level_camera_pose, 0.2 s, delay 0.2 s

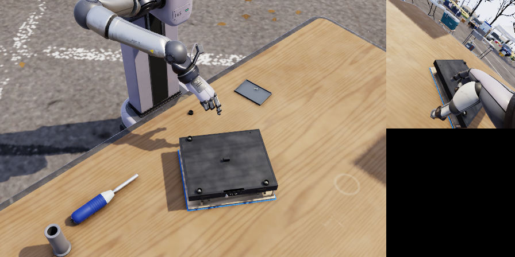R 61 890 845, 18 97 16, 65 0 -76, 51, tips 13 -5 104, 13 82 105, 5 37 63, -9 33 56. Base. Camera 1788, 1 77 64, 100 -1 0
R515722461518597516565500424051t500500500i500500500m500500500r500500500 B500500500

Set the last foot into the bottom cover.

R508723468509599514577502437024t501521486i501481487m500500501
